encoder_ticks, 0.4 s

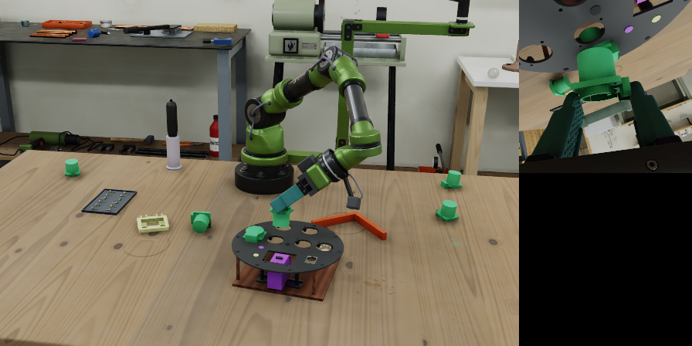R joints -52 53 -40 71 -46 100 98, 463 102 909, 1 -77 -64, 97 -15 20, 48. Camera 1726 242 1466, -92 -14 -36, -15 99 1
1452,2653,1589,2853,1528,3185,3160,48

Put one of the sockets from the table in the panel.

1464,2680,1598,2870,1548,3133,3205,38
